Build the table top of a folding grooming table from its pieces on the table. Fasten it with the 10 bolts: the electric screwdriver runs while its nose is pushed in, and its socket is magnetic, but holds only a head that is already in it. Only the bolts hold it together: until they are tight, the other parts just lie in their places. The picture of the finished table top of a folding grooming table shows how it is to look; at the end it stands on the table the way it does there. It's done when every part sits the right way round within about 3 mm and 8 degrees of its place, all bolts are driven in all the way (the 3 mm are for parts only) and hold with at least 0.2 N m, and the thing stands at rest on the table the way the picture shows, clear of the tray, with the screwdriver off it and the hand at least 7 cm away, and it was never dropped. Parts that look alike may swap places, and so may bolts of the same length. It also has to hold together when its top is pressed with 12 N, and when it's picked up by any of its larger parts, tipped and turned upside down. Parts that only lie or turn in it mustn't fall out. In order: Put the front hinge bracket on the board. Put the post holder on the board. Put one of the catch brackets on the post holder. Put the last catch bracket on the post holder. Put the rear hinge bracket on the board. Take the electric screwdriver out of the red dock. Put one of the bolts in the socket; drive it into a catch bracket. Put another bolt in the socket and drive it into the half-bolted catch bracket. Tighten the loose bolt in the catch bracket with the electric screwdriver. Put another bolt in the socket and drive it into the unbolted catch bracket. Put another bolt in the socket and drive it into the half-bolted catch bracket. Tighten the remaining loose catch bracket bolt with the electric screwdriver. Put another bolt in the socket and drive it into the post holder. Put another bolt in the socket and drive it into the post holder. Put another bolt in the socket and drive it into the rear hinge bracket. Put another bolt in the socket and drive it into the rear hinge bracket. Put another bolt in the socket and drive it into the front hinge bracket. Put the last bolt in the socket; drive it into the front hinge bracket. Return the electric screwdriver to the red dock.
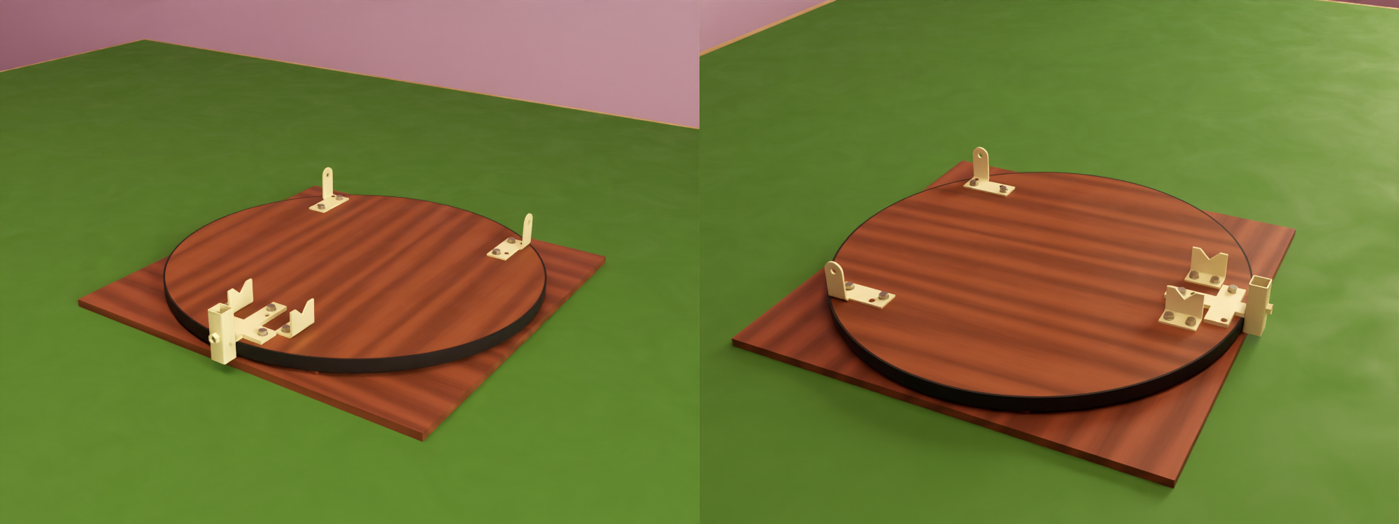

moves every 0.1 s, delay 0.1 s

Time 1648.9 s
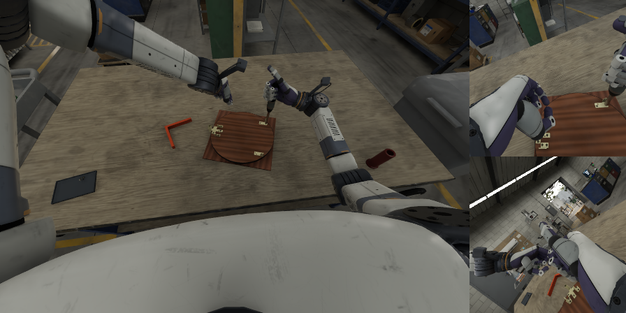C560 R526594370409490460462483591000t568594580i522535564m505532559r488529555l472536567e590613287 L499606373534594504513500401000t518462606i519443608m506457574r490460566l479461559e433511307

R500502499
hold
hold
hold
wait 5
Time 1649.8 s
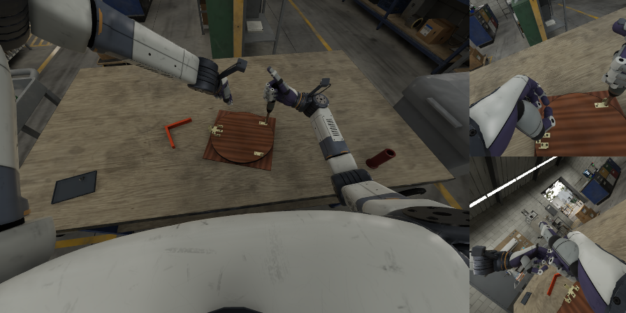C560 R526595370409491460462483591000t568594580i522535564m505532559r488529555l472536567e590614287 L499606373534594504513500401000t518462606i519443608m506457574r490460566l479461559e433511307

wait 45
R500501500
R500503500
R500504500
R500505501
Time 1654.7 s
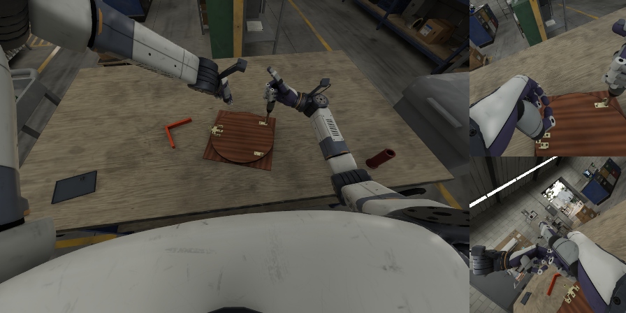C560 R526595370409491460462483591000t568594580i522535564m505532559r488529555l472536567e590614287 L499606373534594504513500401000t518462606i519443608m506457574r490460566l479461559e433511307

R500505501
R500505501
hold
R501505501
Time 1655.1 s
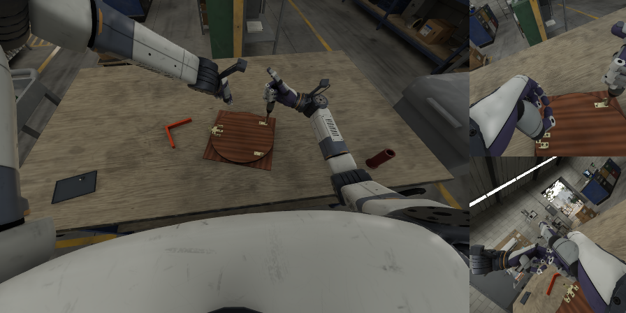C560 R526596370409491460462483591000t568594580i522535564m505532559r489529555l472536567e590614287 L499606373534594504513500401000t518462606i519443608m506457574r490460566l479461559e433511307

hold
hold
R500504501r500502496
R500505501
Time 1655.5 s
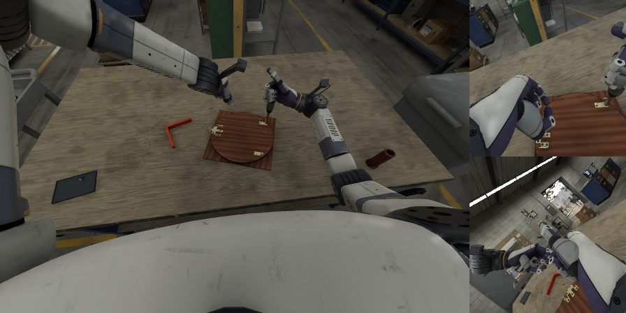C560 R526596370409491460462483591000t568594580i522535564m505532559r489529555l472536567e590614287 L499606373534594504513500401000t518462606i519443608m506457574r490460566l479461559e433511307

hold
hold
hold
hold
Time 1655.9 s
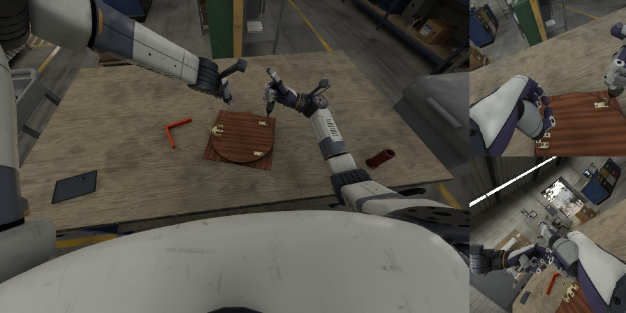C560 R526596370409491460462483591000t568594580i522535564m505532559r489529555l472536567e590614288 L499606373534594504513500401000t518462606i519443608m506457574r490460566l479461559e433511307

hold
R501505501
hold
hold
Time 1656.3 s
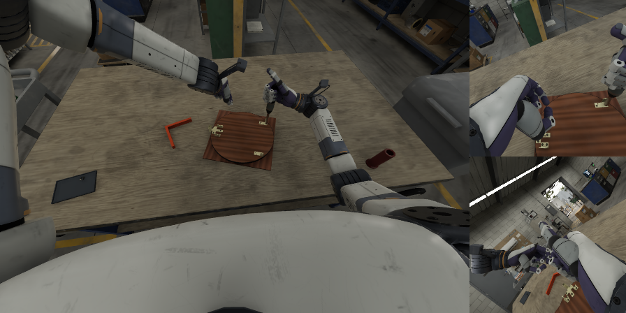C560 R526596370409491460462483591000t568594580i522535564m506532559r489529555l472536567e590614287 L499606373534594504513500401000t518462606i519443608m506457574r490460566l479461559e433511307

hold
hold
hold
R501505501
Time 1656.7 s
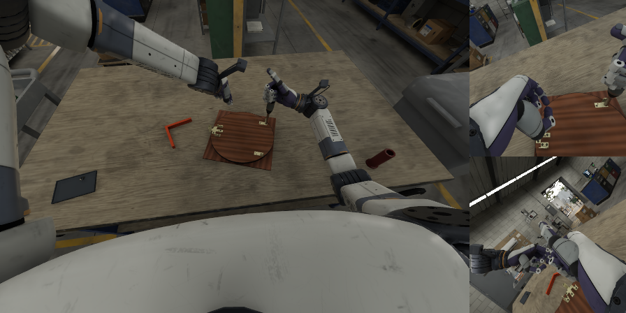C560 R526596370409491460462483591000t568594580i522535564m505532559r489529555l472536567e590614287 L499606373534594504513500401000t518462606i519443608m506457574r490460566l479461559e433511307

hold
hold
hold
hold
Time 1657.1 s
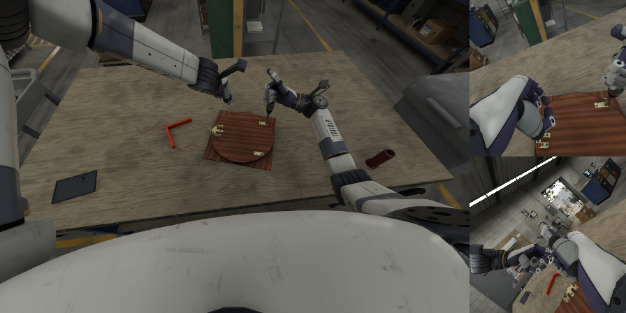C560 R526596370409491460462483591000t568594580i522535564m505532559r489529555l472536567e590614287 L499606373534594504513500401000t518462606i519443608m506457574r490460566l479461559e433511307

hold
hold
hold
R500505501
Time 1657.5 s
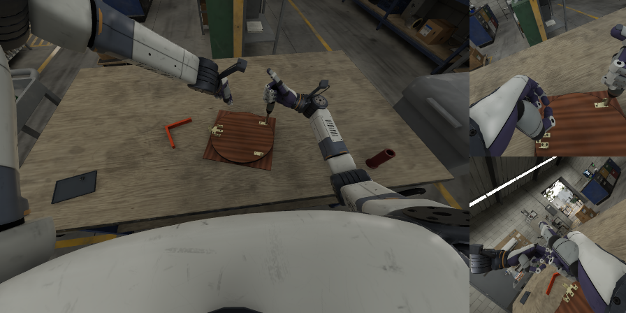C560 R526596370409491460462483591000t568594580i522535564m505532559r489529555l472536567e590614287 L499606373534594504513500401000t518462606i519443608m506457574r490460566l479461559e433511307

hold
hold
hold
hold
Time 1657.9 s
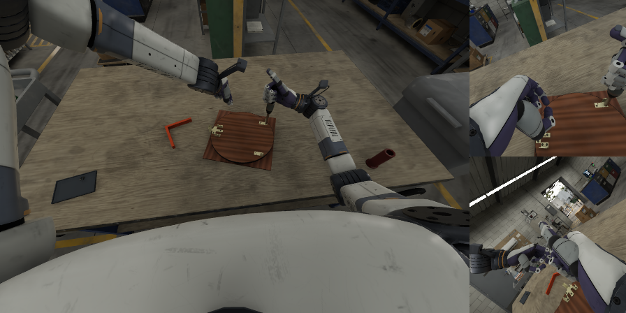C560 R526597371409491460462483591000t568594580i522535564m506532559r489529555l472536567e590614287 L499606373534594504513500401000t518462606i519443608m506457574r490460566l479461559e433511307

hold
Rr500503496l500501497
R501505501
hold
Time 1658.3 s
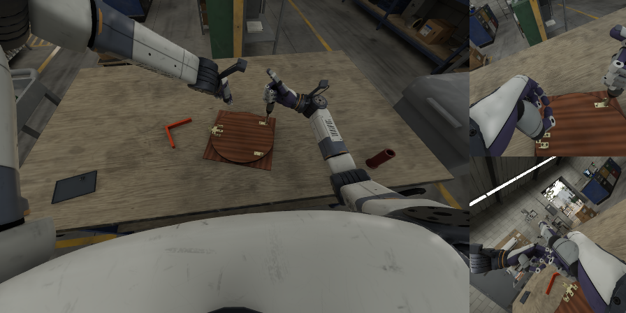C560 R526597371409491459461483591000t568594580i522535564m506532558r489528555l473535567e590614288 L499606373534594504513500401000t518462606i519443608m506457574r490460566l479461559e433511307

hold
hold
hold
hold
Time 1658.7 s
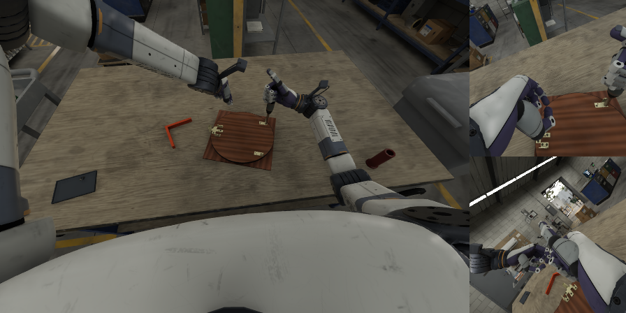C560 R526597371409491460462483591000t568594580i522535564m506532559r489529555l473535567e590614288 L499606373534594504513500401000t518462606i519443608m506457574r490460566l479461559e433511307

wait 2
R500504501
R500502501
R500500501
R501499501e503498500
hold
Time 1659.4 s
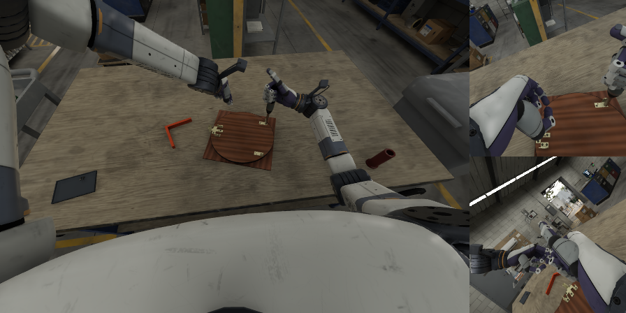C560 R526596371409491460462483591000t568594580i522535564m506532559r489529555l473535567e590614287 L499606373534594504513500401000t518462606i519443608m506457574r490460566l479461559e433511307

hold
hold
hold
hold
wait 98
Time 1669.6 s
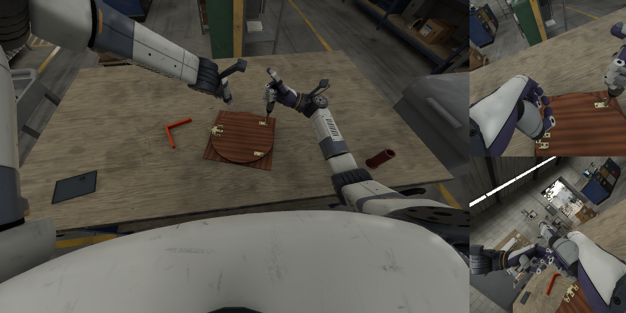C560 R526596370409491460462483591000t568594580i522535564m506532559r489529555l473535567e590613287 L499606373534594504513500401000t518462606i519443608m506457574r490460566l479461559e433511307

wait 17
R500501500
R500500500
R501498500
R501495500
R500490500
R500479499
R500470499
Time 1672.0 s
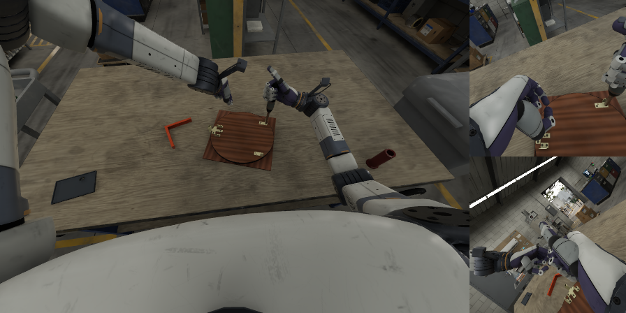C560 R526593370409490460462483591000t568594580i522535564m505532559r489529555l473535567e591613287 L499606373534594504513499401000t518462606i519443608m506457574r490460566l479461559e432511307

R501461500
R500458501
R500461501
R500468500e509489508
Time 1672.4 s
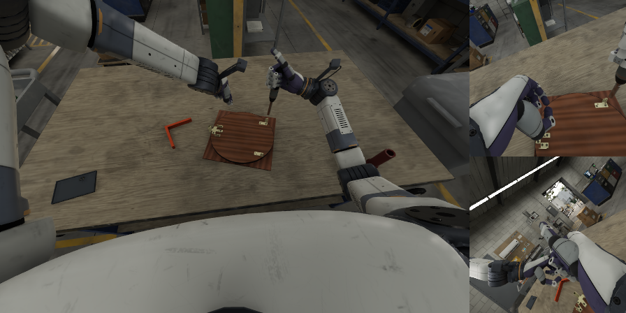C560 R527578370409491460462483591000t568594580i522535564m505532559r489529555l473535567e594610289 L499606373534594504513499401000t518462606i519443608m506457574r490460566l479461559e433511307

R500474500
R500480500
R500488500
hold
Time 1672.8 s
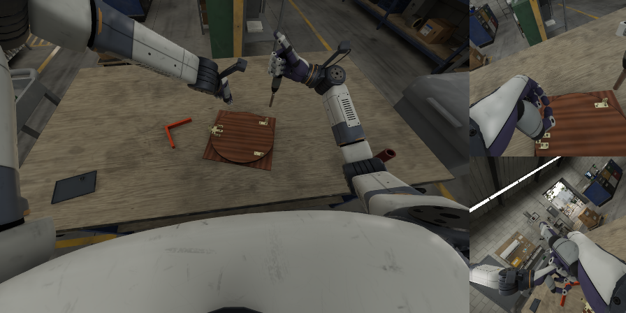C560 R526568371409491460462483591000t568594580i522535564m505532559r489529555l473535567e596606292 L499606373534594504513500401000t518462606i519443608m506457574r490460566l479461559e433511307

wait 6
L499500500500501501500
L499500500500501502500e498502501
L498500500501502503500
L497501501501503504500e493506501
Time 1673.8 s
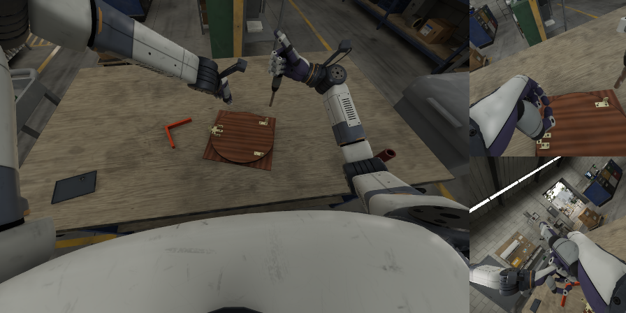C560 R527568371409490460462483591000t568594580i522535564m505532559r489529555l473535567e596606292 L498606373533594504512500401000t518462606i519443608m506457574r490460566l479461559e432511307

L495502501501504505500e492507502
L494502501501504506500e491508502
L493501501501505507500e491507502
L491502501501506508500e489509501
